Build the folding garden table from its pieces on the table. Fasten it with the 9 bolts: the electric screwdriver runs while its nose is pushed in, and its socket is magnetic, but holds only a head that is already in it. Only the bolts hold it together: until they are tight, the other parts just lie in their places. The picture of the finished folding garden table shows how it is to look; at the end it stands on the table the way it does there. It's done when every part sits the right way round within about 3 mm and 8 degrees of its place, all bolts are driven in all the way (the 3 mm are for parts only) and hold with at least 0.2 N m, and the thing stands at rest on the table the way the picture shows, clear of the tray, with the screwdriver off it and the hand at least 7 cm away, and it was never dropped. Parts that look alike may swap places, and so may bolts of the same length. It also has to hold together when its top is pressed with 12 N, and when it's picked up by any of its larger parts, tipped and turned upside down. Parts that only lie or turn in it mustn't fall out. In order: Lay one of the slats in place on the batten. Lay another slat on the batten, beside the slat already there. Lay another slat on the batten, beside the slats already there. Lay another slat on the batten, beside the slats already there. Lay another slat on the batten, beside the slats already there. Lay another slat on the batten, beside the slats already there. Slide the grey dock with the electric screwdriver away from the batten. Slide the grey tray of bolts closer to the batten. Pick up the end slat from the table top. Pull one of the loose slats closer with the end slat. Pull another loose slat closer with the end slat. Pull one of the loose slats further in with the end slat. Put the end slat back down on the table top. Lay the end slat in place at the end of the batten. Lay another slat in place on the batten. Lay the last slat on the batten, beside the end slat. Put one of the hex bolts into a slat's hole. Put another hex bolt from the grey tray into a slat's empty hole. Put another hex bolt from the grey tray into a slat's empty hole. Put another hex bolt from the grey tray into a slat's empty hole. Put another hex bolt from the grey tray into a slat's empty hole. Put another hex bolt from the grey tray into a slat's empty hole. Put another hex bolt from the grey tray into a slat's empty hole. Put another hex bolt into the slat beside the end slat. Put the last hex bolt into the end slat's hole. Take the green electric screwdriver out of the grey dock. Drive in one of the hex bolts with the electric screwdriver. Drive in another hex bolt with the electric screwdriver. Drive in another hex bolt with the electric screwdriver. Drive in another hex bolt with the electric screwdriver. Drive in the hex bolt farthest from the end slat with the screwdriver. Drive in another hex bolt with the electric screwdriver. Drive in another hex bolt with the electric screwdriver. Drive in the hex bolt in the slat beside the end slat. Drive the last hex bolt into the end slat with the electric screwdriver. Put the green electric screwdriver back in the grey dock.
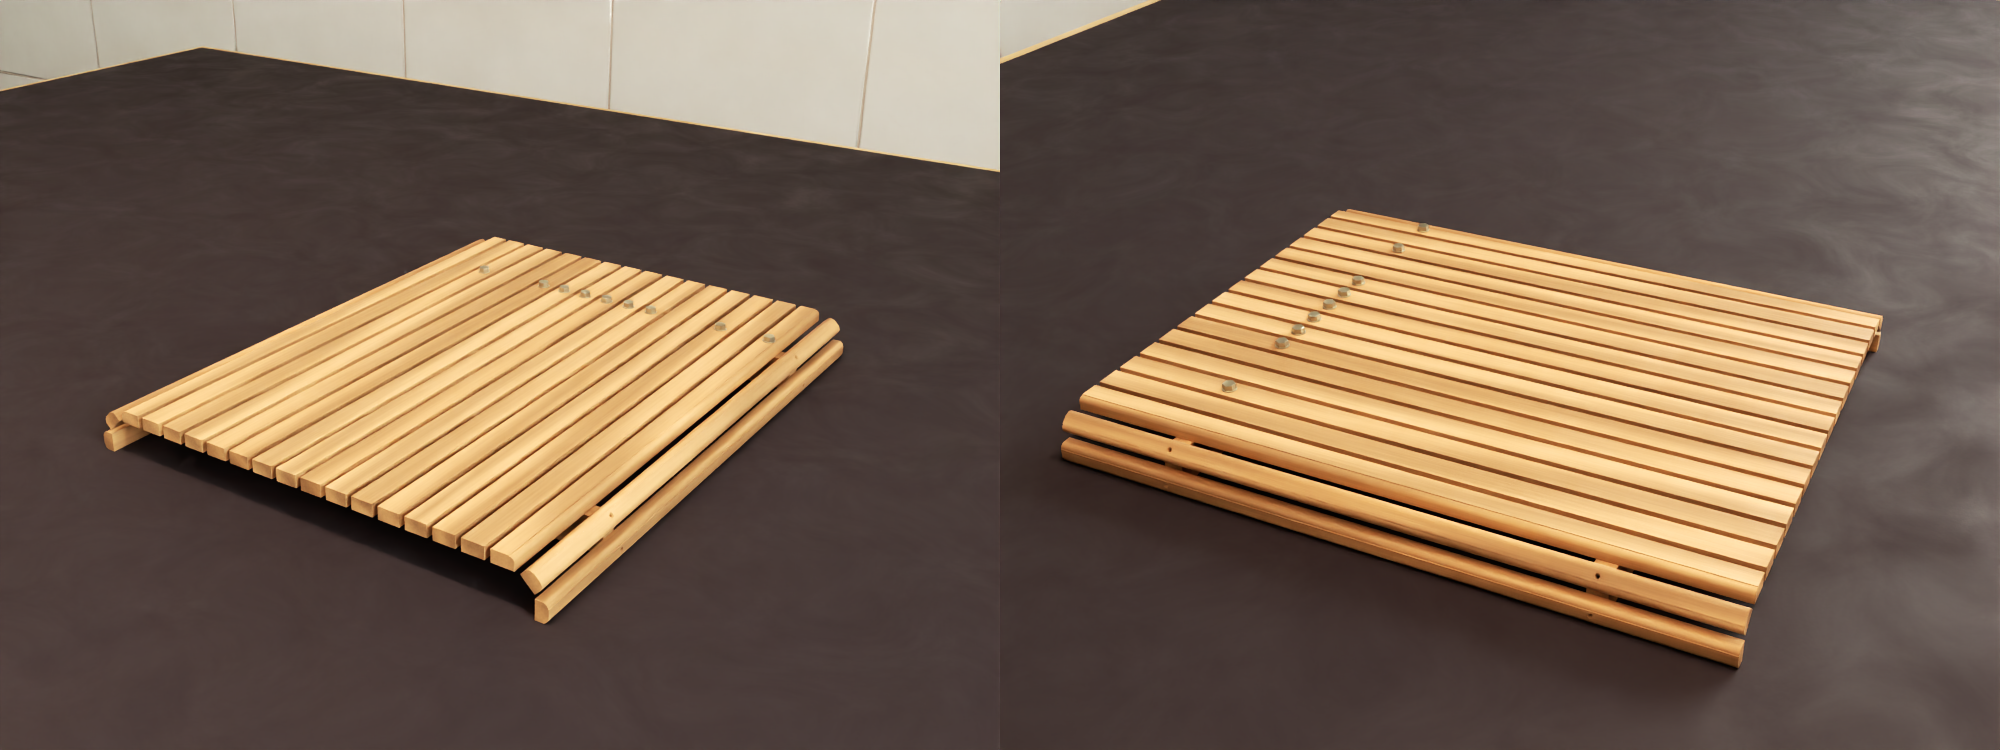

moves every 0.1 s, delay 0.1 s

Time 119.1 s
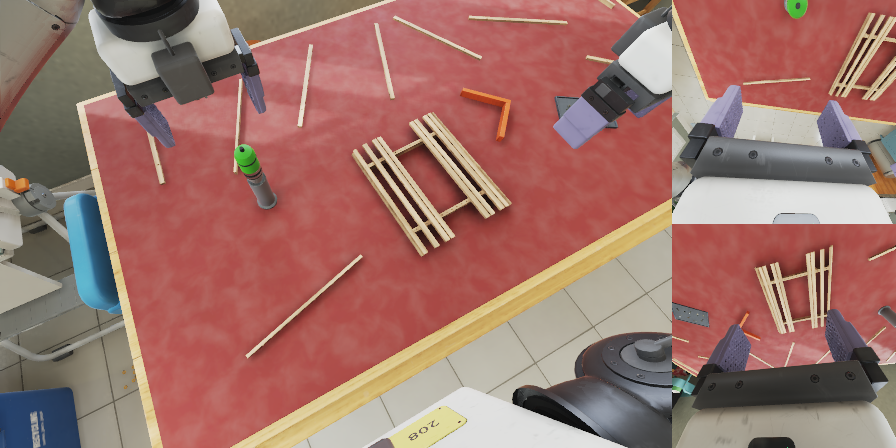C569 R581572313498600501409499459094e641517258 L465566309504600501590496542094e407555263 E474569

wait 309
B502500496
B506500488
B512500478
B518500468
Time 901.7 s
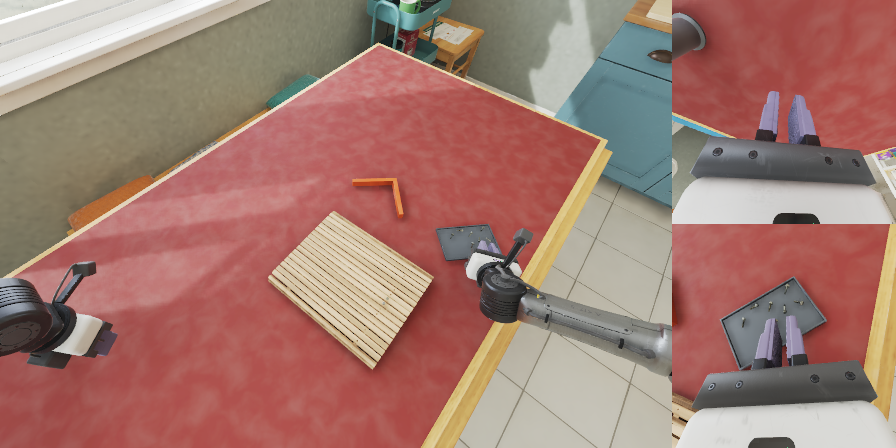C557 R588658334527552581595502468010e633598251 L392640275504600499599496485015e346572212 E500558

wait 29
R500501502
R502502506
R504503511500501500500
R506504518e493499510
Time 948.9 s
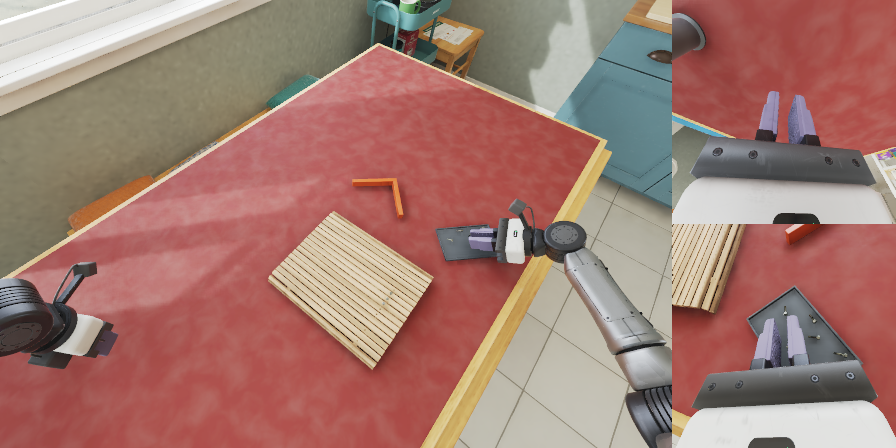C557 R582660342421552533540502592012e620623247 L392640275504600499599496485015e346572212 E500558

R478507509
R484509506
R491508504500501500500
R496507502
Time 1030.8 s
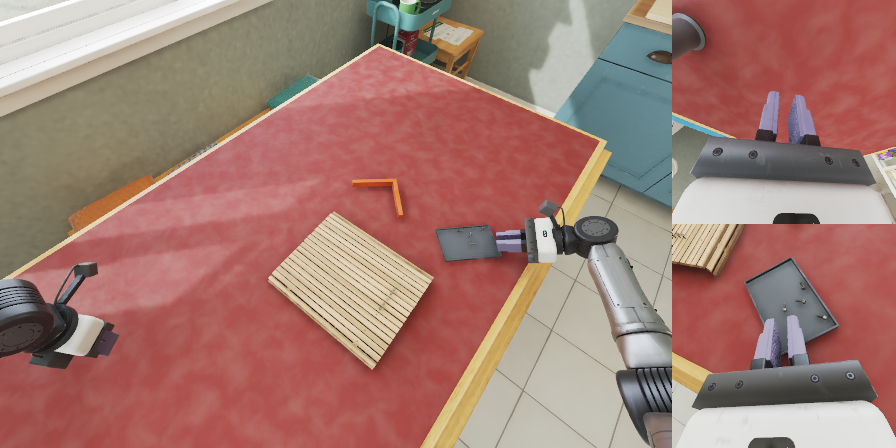C557 R599660340417552522527502596012e618622253 L392640275504600499599496485015e346572212 E500558

R491502503
R483503505
R478504507500501500500
R476506507
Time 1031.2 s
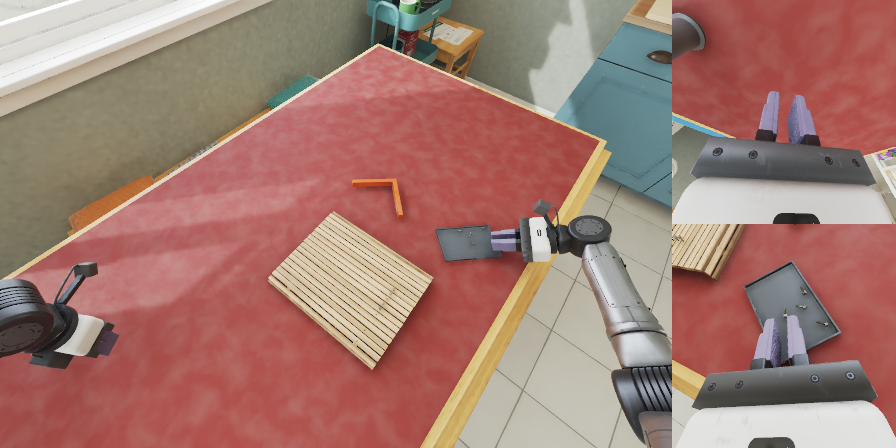C557 R594661342417552522527502596012e616623253 L392640275504600499599496485015e346572212 E500558

R478507505500501500500
R485508503
R494507502
R499505501
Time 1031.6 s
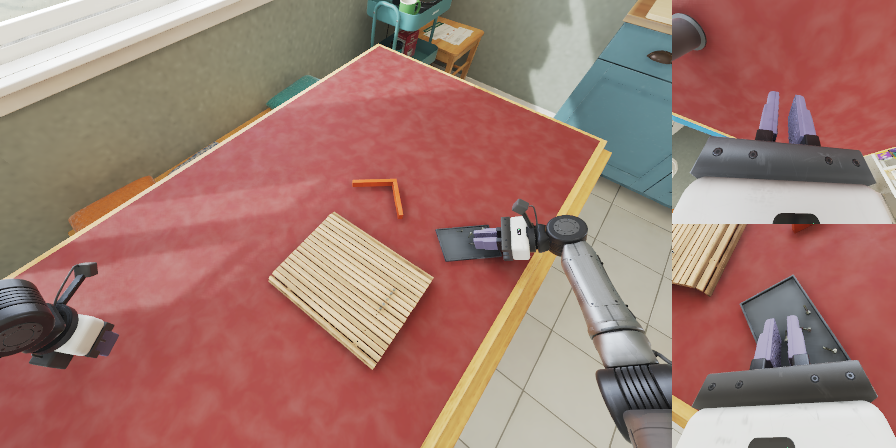C557 R586664343418552523528502596012e613626254 L392640275503600499599496485015e346572212 E500558

R500503500
hold
hold
R500500500500500500488
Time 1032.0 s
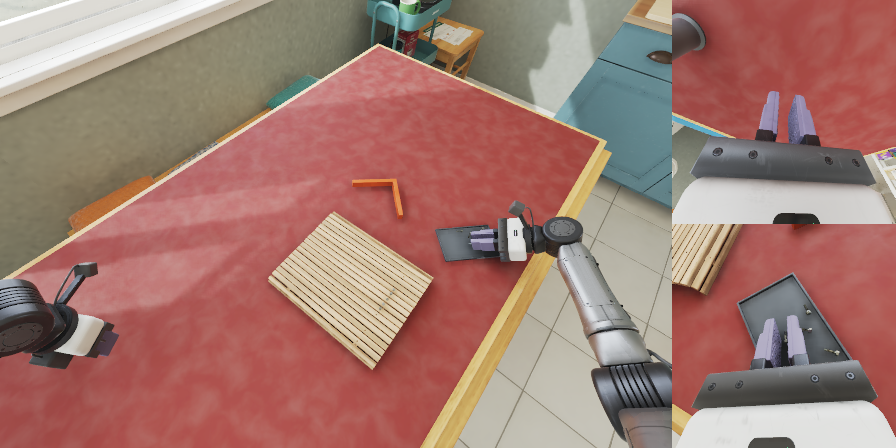C557 R586665344418552523528502596012e612626254 L392640275504600499599496485015e346572212 E500558

hold
hold
hold
hold
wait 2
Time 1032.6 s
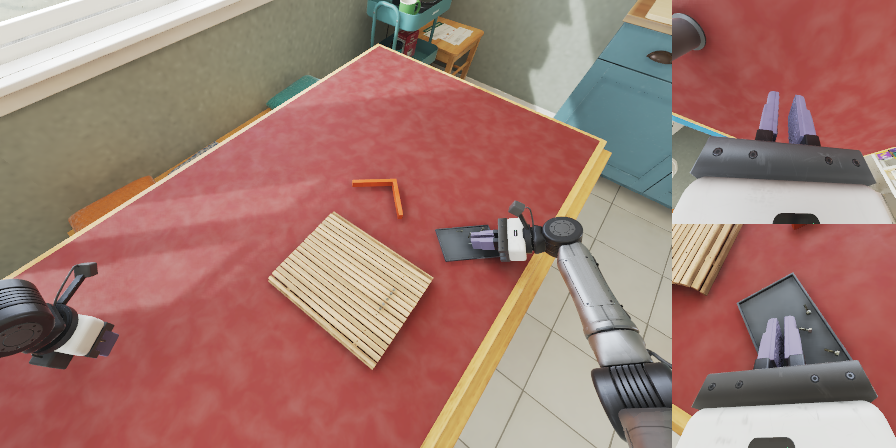C557 R586665344418552523528502596006e612626254 L392640275504600499599496485015e346572212 E500558

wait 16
R500497500
R500493500e507496498
R498486499501500498500
R496480497502499497500
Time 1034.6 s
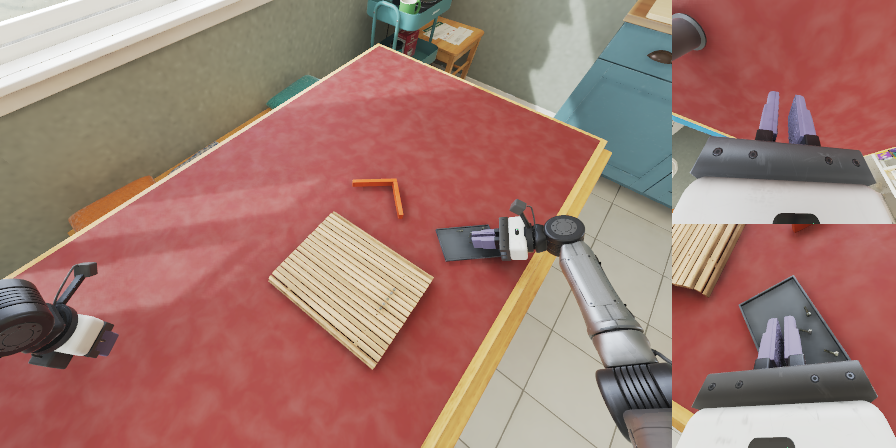C557 R586663343418552523528502596006e614625254 L392640275503600499599496485015e346572212 E500558

R489476491506496493500
R480475484511493488500
R470478477516489482500
R464484472519485478500
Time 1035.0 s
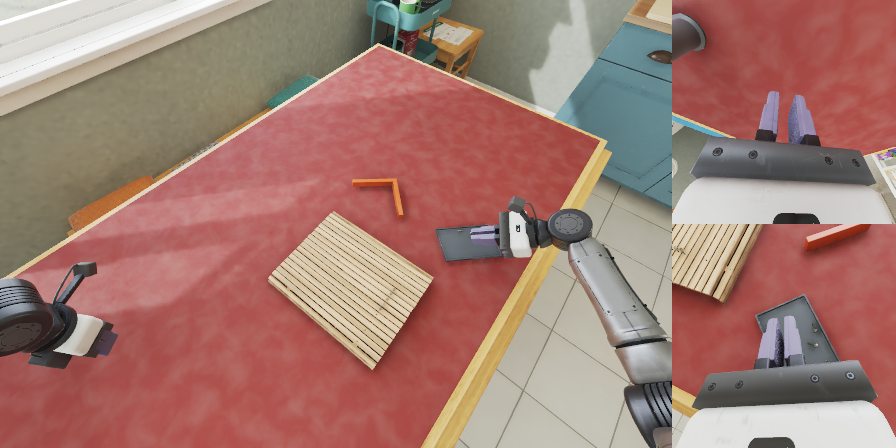C557 R580653339424560525521487597006e620623248 L392640275504600499599496485015e346572212 E500558

R460490470519482476500
R459496469518481475500
R459499468516479475500
R458500467515477474500
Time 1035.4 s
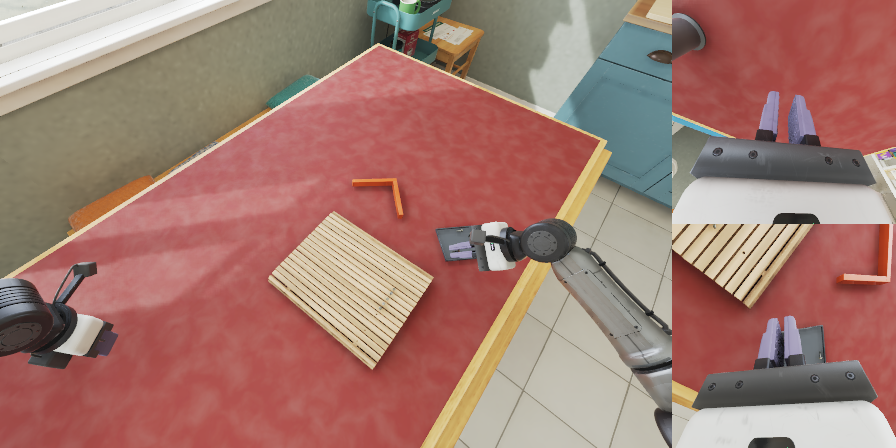C557 R564649326442577526486459590006e626619242 L392640275504600499599496485015e346572212 E500558

R457500466514476473500
R456501466512475473500
R458501468509475474500
R459501470507474475500
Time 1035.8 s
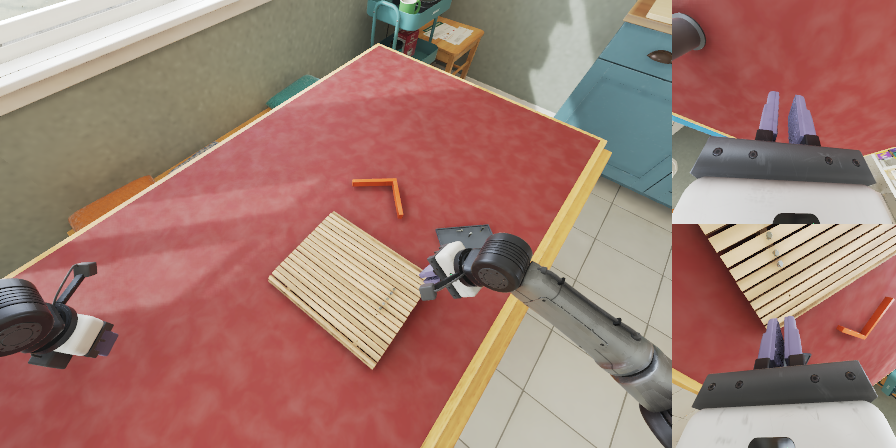C557 R546649312466590526440457568006e624619247 L392640275504600499599496485015e346572212 E500558

R459503470504474475500
R459506469503473475500
R462510472501475477500
R468513476500479481500
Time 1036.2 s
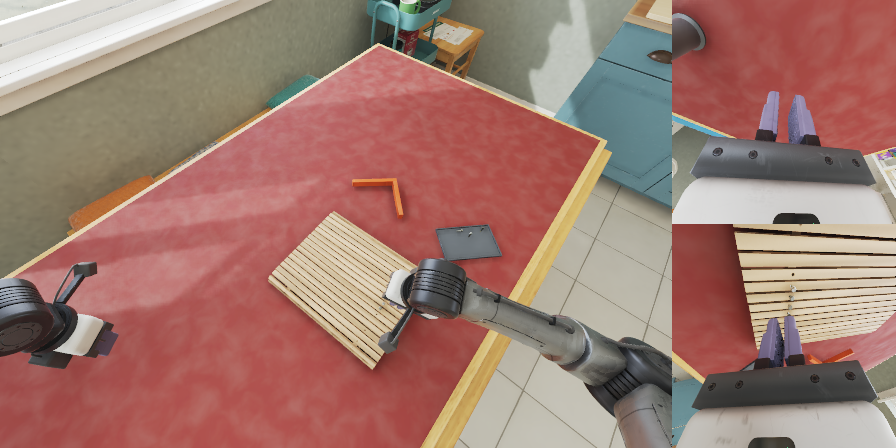C557 R529650300490596525409481536006e610623260 L392640275503600499599496485015e346572212 E500558

R477515483499485486500
R486516490499491492500
R494513495499496497500
R499509498
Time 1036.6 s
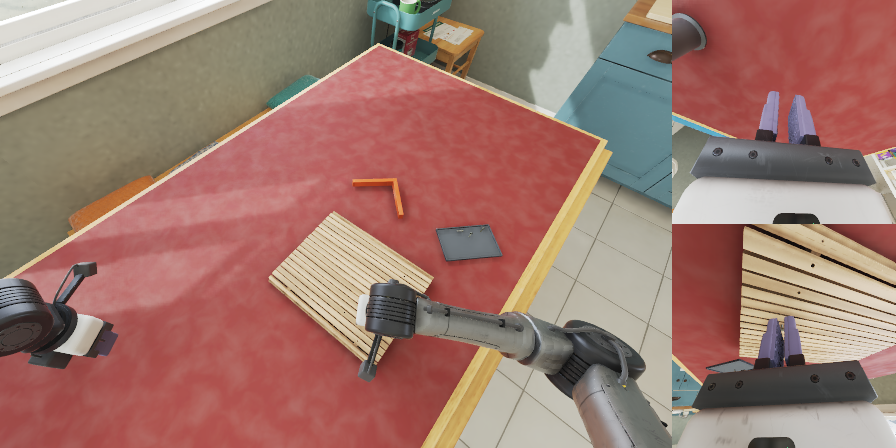C557 R520656293503597523402499518006e597626267 L392640275503600499599497485015e346572212 E500558

R500505499
R500502500500500500500
hold
hold
R500500500
